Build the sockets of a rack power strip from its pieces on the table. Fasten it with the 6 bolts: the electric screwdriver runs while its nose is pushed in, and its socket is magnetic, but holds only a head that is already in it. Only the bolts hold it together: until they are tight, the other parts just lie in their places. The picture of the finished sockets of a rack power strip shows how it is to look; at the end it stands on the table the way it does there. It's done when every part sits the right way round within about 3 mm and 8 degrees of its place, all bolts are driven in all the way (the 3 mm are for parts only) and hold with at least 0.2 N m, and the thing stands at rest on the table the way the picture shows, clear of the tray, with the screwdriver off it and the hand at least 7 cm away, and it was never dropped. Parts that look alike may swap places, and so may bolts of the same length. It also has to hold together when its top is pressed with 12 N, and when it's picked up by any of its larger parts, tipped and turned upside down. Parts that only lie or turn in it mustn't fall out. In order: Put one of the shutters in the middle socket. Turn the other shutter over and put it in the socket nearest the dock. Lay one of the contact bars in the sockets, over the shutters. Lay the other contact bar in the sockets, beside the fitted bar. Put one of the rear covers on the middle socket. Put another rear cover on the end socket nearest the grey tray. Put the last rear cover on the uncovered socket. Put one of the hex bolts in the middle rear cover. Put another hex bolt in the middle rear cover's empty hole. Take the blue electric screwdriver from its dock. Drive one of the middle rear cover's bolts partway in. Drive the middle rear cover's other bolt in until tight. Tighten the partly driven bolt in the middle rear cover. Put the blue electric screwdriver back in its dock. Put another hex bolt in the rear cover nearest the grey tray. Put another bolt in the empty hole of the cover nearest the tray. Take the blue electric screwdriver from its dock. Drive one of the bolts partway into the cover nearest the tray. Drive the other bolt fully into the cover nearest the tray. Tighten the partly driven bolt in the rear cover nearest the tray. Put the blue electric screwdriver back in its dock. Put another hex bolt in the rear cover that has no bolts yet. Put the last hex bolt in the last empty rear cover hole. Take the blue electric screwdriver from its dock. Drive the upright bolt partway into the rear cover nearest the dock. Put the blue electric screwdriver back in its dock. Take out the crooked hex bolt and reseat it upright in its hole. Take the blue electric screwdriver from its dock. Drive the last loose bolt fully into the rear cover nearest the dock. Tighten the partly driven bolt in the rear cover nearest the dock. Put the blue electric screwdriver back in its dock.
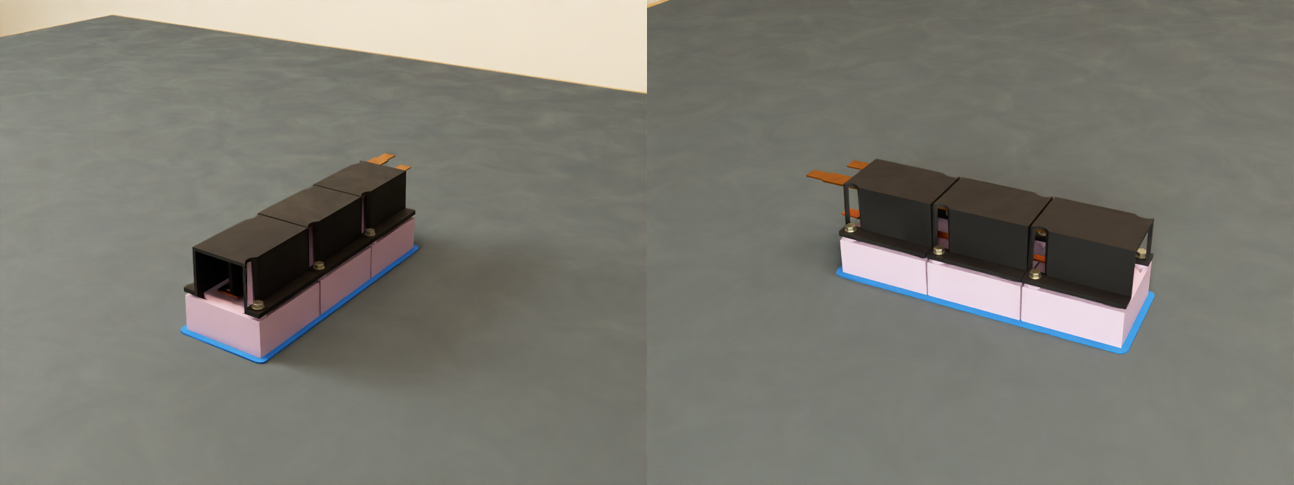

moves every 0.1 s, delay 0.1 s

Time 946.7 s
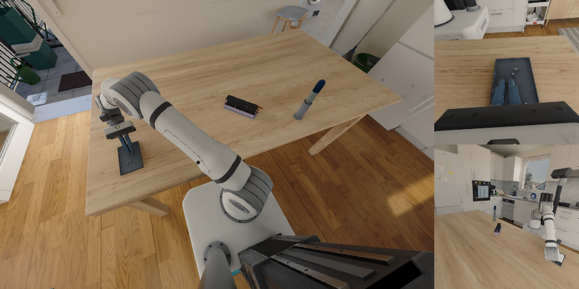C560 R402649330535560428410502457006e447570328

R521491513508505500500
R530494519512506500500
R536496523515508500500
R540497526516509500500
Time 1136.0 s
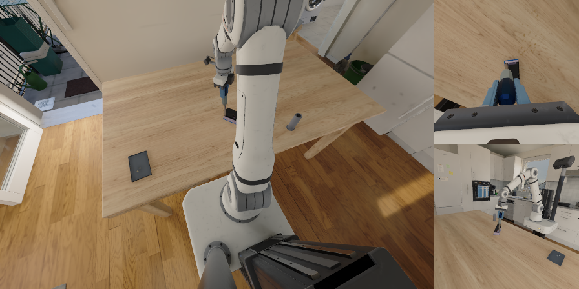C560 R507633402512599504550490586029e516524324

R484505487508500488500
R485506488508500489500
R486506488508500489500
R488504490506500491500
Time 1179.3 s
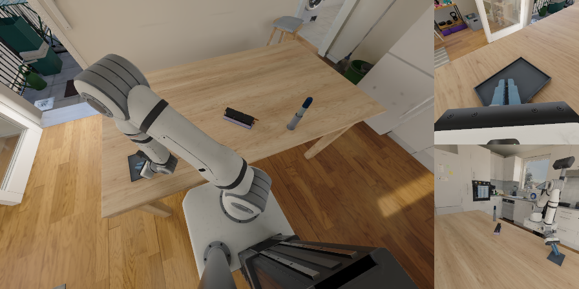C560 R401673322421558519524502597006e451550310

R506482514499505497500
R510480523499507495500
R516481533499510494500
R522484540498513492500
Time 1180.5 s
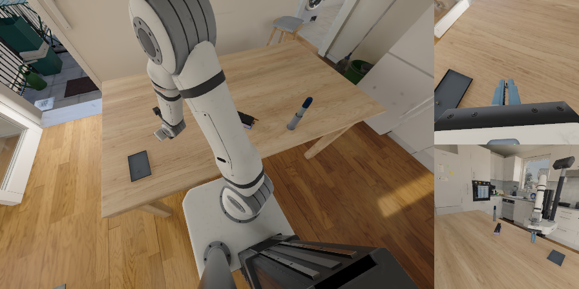C560 R431657364455580540568502573006e484527314

R542495533494514494500
R542494532494514494500
R544495530494513494500
R546496529493513494500
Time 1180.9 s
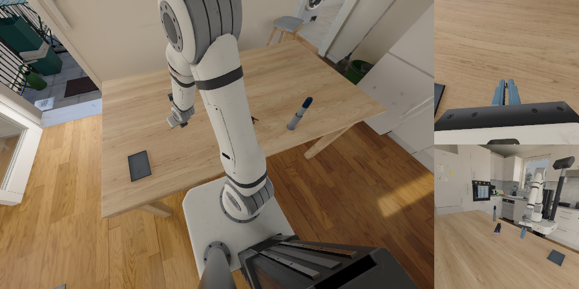C560 R449655378471587539581501558006e493525317

R546497527493513494500
R544497525493512495500
R545497524493512496500
R547498524492513496500
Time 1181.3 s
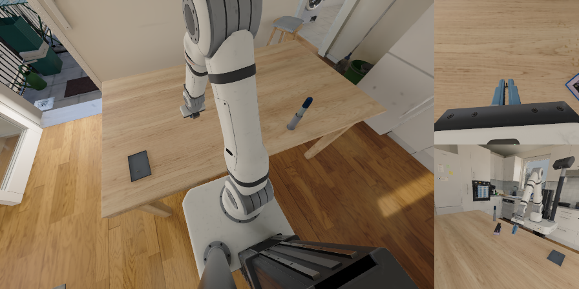C560 R467654389484593535591499542006e501524320

R549501522491514496500
R549502520491514495500
R550502518491514496500
R551502515490515497500
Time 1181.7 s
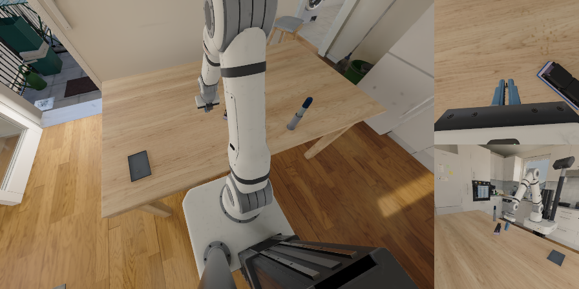C560 R488654398495597524597499523006e508525325

R551503512489515497500
R550502510489516498500
R550503507489516499500
R551504505488516500500
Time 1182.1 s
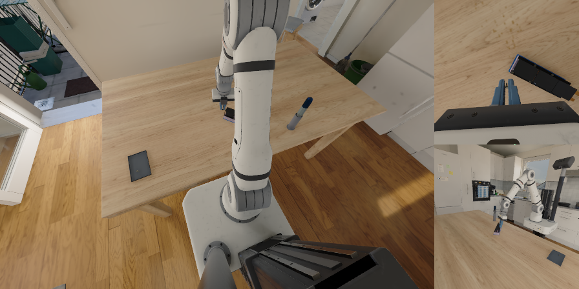C560 R510655403502600509600498501006e515528332

R551506504487517500500
R550507503486517501500
R548507501485517502500
R548508499484516504500
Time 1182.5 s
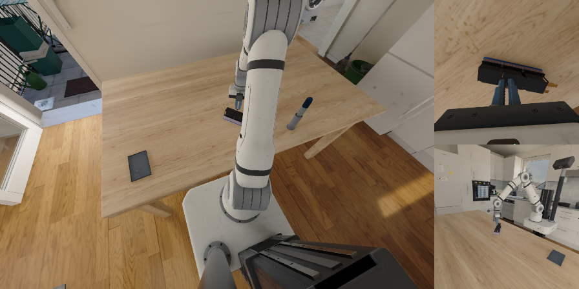C560 R532658404499599488597498477006e526534340

R546509496484516505500
R542511493484515505500
R533512492487512504500
R522514492490508504500
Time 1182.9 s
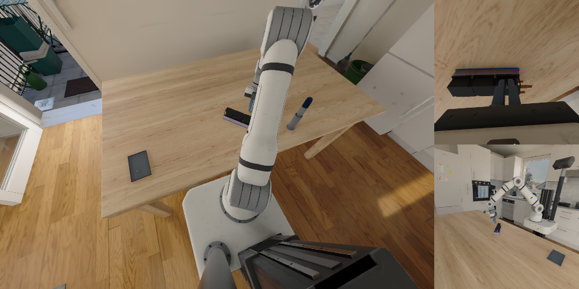C560 R550662402487594467590497456006e539544350

R512514494494505502500
R505513496
R501509497
R500505498500500500500
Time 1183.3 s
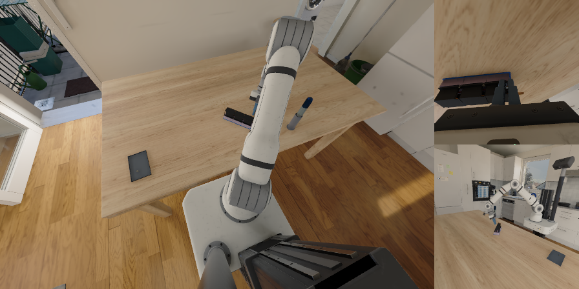C560 R555668400483591461587495451006e545551354

R500503499
R500501500
hold
hold
hold
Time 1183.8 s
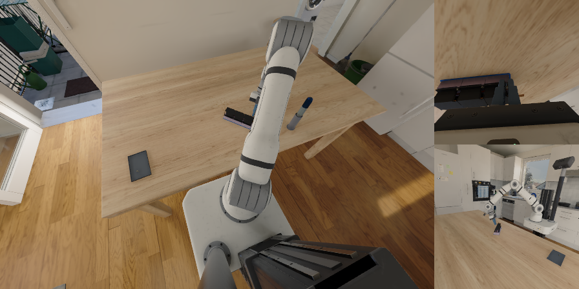C560 R555669400483591461587496451006e545552354

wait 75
R499500498
R498500494501500499500
R497500492502500498500
R498500494
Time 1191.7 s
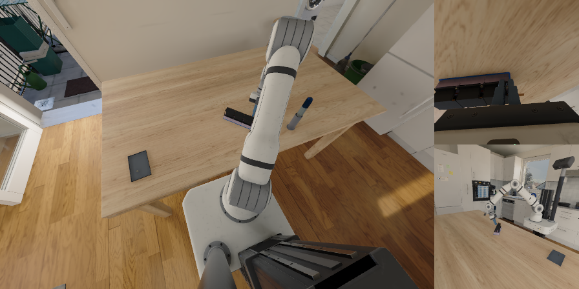C560 R555669398484591462587495451006e545551354

hold
hold
hold
hold
hold
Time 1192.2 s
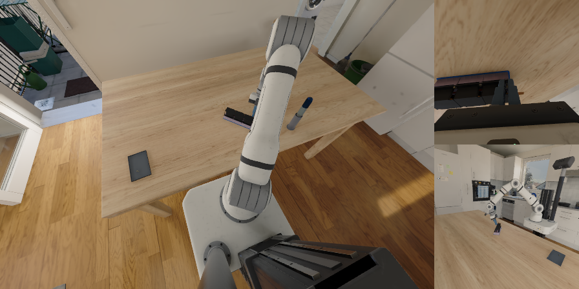C560 R554669397484591463587495451006e544549353

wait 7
R500500500500501501500
R500500500500501502500
hold
hold
hold
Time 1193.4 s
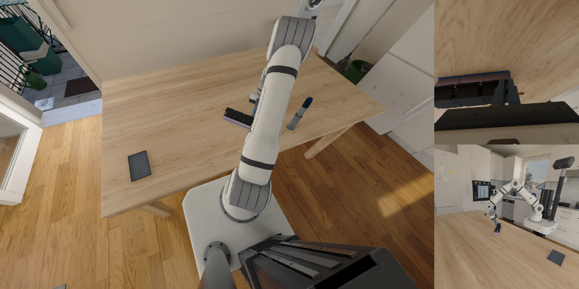C560 R554669397482591463586496450006e545550353

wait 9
R500502500
R500505500
hold
hold
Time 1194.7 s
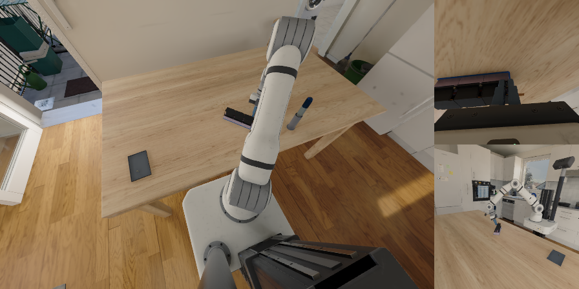C560 R554670397482591463586496450006e545550353

hold
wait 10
R500501499
R500502499
R500503500
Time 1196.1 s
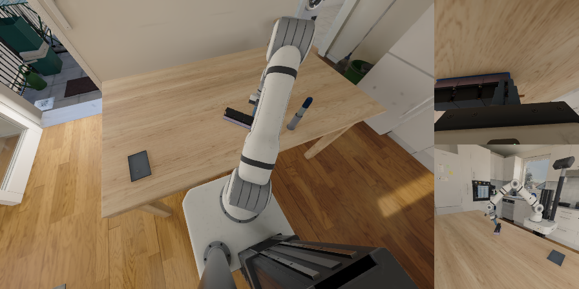C560 R554671397482591463586496450006e545550353

hold
R500501500
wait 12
R500501500497500502500
R500501500494500503500
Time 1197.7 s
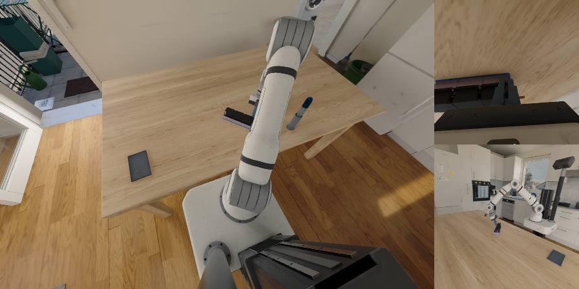C560 R554672397482591463586496450006e545551354

R500501499494500503500
hold
hold
hold
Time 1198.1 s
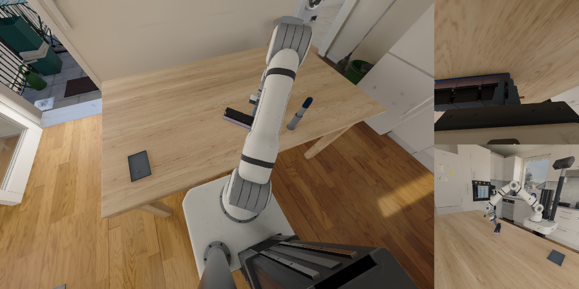C560 R554672397479588457587496450006e546554356

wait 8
R500500499500500499500
R499500499502500497500
R499500499503499495500
R499500499503499495500
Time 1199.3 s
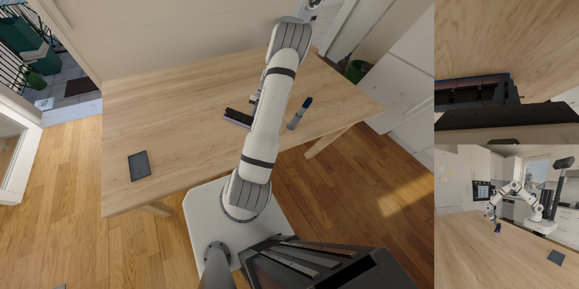C560 R554672397482589459586495450006e546553356

hold
hold
R500501500
hold
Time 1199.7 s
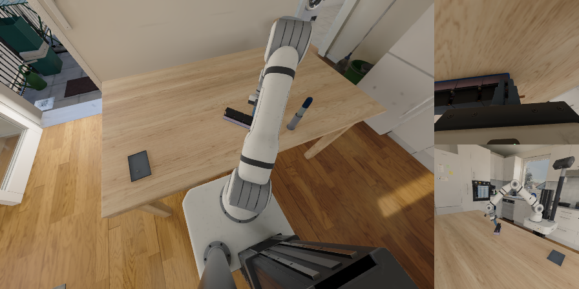C560 R554672397485591460587493451006e544551355

hold
hold
hold
hold
hold
hold
hold
hold
R500500500
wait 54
R500500500500500500509
hold
R500500500500500500509
R500500500500500500509
R500500500500500500509
R500500500500500500509
hold
R500500500500500500509
hold
hold
hold
hold
hold
R500500500500500500514
R500500500500500500508
hold
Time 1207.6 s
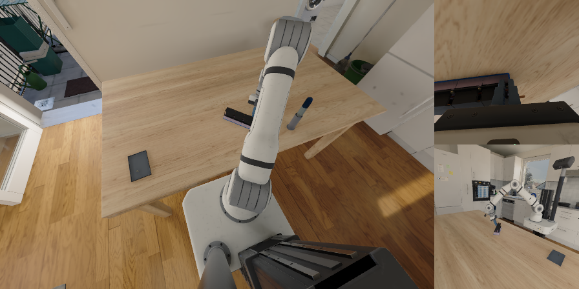C560 R554672397485590460587492451006e544552355

hold
hold
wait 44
R500499500
R500497501
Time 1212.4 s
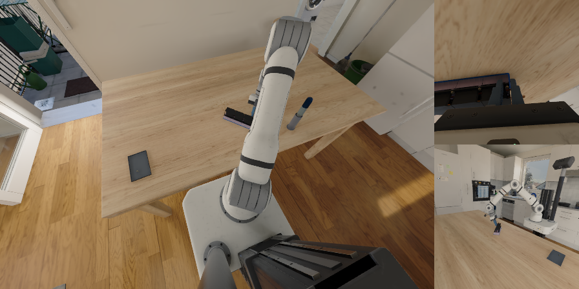C560 R554672397485590460587492451014e544552355

R501494503
R502491505
R504487507
R505484510
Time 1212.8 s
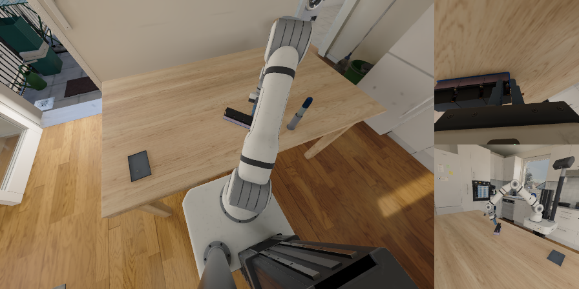C560 R555669399485590460587492451014e544551354

R505484511
R505485510
R504488507
R502492504
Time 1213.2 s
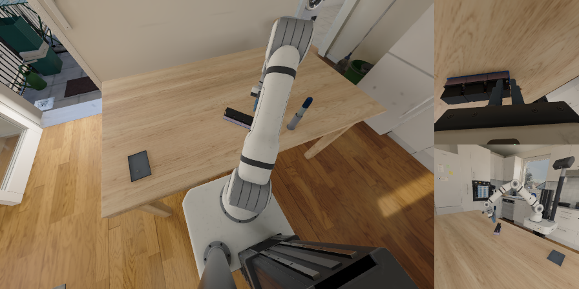C560 R557662403485590460587492451014e544550354

R501497502
hold
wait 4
R500499500
R500495500
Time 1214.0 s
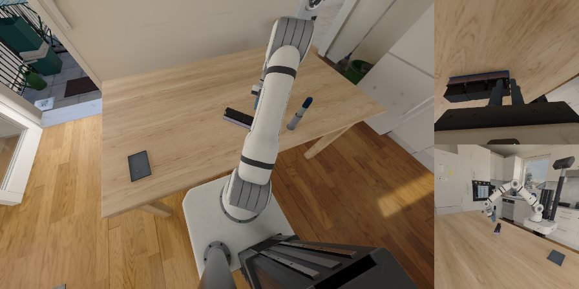C560 R557661404485590460587492451014e545550354

R500488500e500489500
R500482500e500481501
R500477500e500475502
R500473499e500472501
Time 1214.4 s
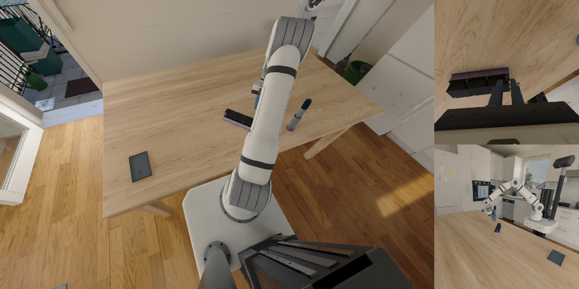C560 R557660404485590460587492451014e544550353

R500468499e500468501
R500466500e500464502
R500465501e501462504
R500466500e501460506
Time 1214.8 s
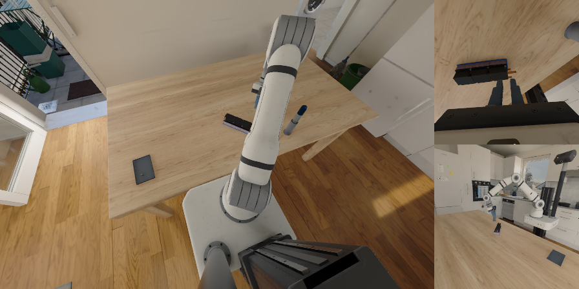C560 R557657404485590460587492451014e544549352

R500468500e502459507
R500472500e503461509
R500477500e503464511
R500483500e503469511
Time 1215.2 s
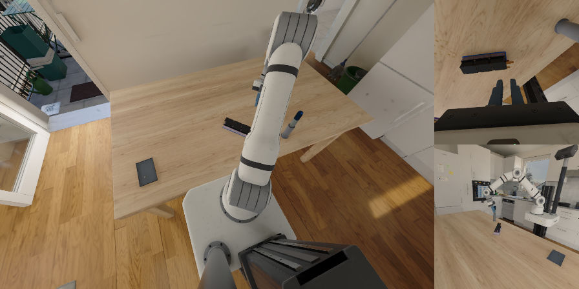C560 R557654404485591460587492451014e544547351

R500490500e503477511
Re503485510
hold
hold
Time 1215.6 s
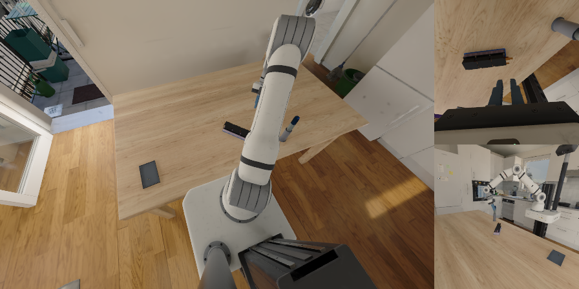C560 R557659404485590460587492451014e544549353

hold
hold
hold
hold
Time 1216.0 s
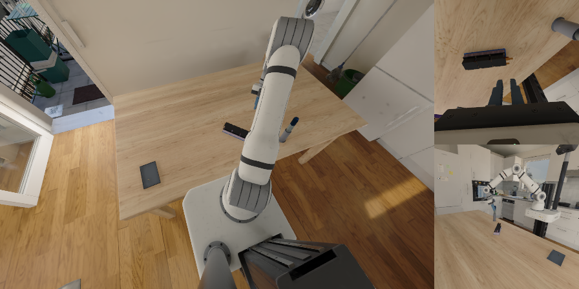C560 R557660404485590460587492451014e544550353

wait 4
R499500499500499500514
R495501496499498500500
R487503492498496500500
R476506488498493499500
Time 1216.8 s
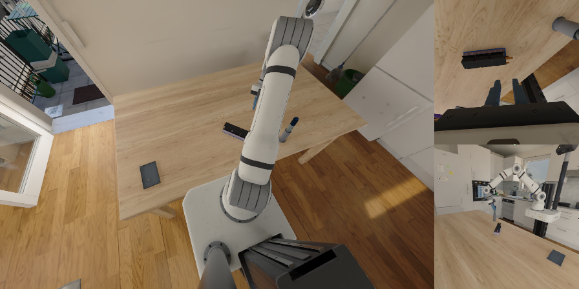C560 R556660403486590459588492452028e544550353

R468509485497490499500
R462511482496488499500
R459512479496487499500
R457512478496487499500
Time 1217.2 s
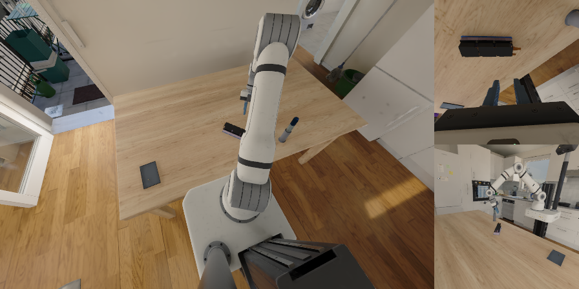C560 R541665396494588453594489467028e536548354

R457511478496487499500
R458510479496487499500
R458509479496487499500
R458509479496488499500
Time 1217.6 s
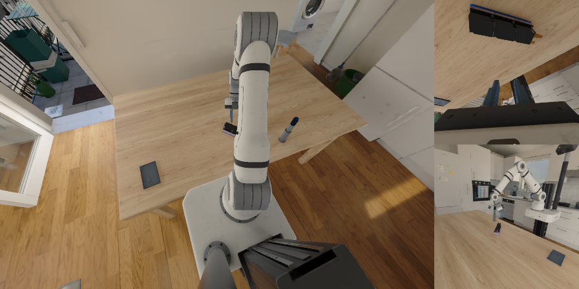C560 R523669387505585448598485486028e523547354

R458510479496488499500
R458511479496488499500
R458511478496488499500
R458510477496488500500
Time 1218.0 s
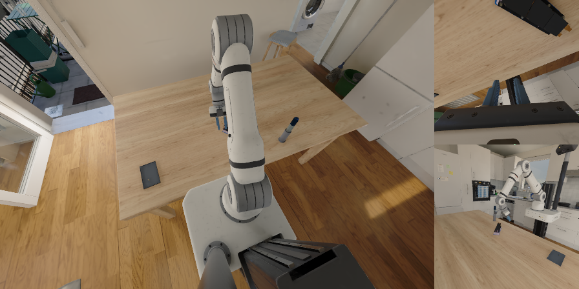C560 R505674379517582445598483505028e509549354

R459510477496487500500
R458510478496487499500
R457511478496488499500
R458510478496488499500
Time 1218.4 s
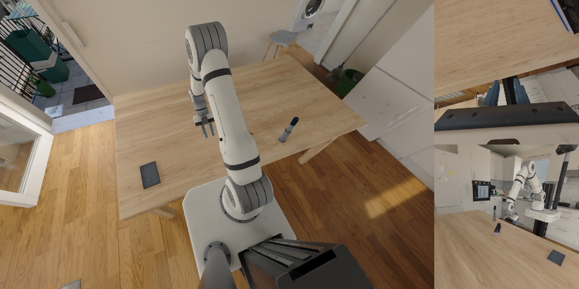C560 R487679369529578445595483525028e493552353

R460510478496488499500
R460511477496488500500
R459512477495488500500
R460511478496488499500
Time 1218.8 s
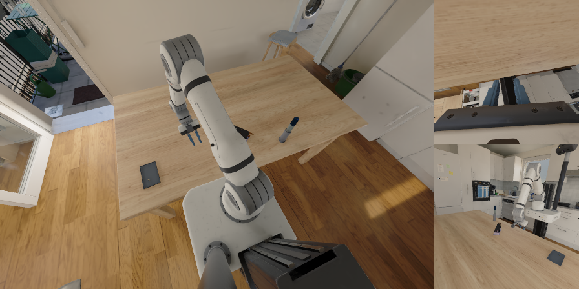C560 R469683359540575446589483543028e477558349

R460510478496488499500
R459509477496488499500
R458510477496488499500
R459511477496488499500
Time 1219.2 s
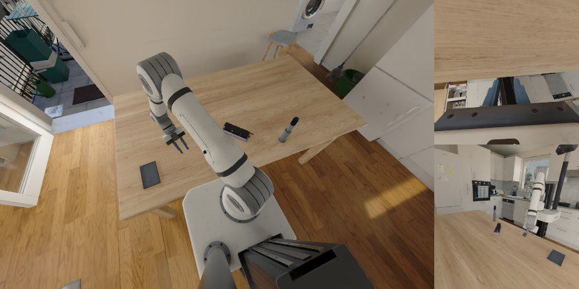C560 R451688350551571450579485559028e461565342

R461511477496488500500
R462511478496488500500
R462511478496487499500
R461512477496487499500
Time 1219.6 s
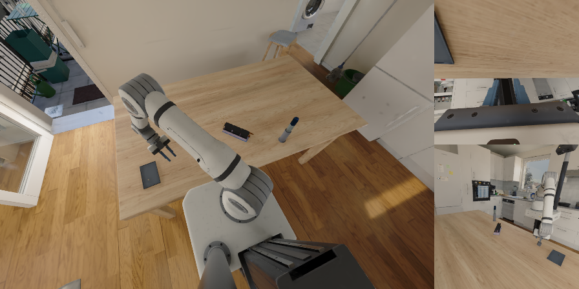C560 R434693340560567457567488573028e448575334

R461512477496487499500
R460512477495488499500
R460512477495488499500
R460512477496487499500
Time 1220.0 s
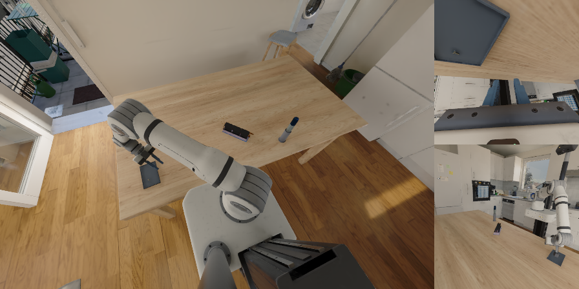C560 R417698330569563465551492585028e436588323

R462511478496487499500
R465510481496489500500
R471509485497491500500
R480506489498493500500
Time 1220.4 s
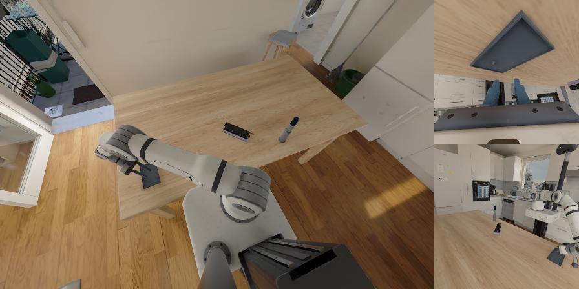C560 R401702321575561474535496593028e429604313

R488504492499496500500
hold
hold
hold
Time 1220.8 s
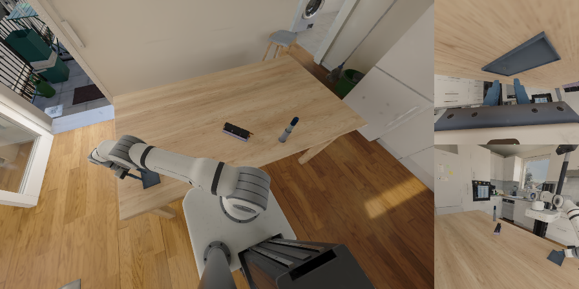C560 R396704319577560477530497595028e427613309

hold
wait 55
R500500500500500500493
R500501500
R501503499500500500493
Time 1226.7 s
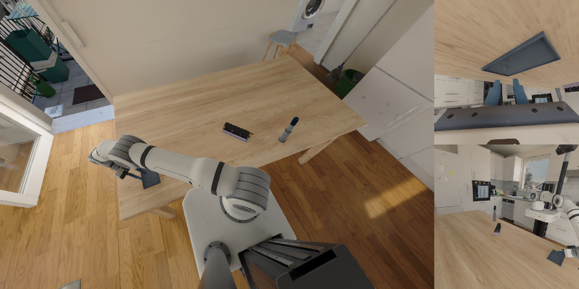C560 R396704319577560477531497595022e427612309

R503504497499501500493
R505506496
R506507497500501500500
R505508497500501500500
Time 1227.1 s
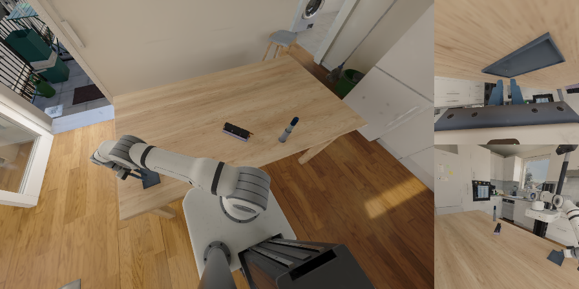C560 R398706318576560476532498595014e427613309

R504509498500501500500
R503509499
R502506500
R501504500
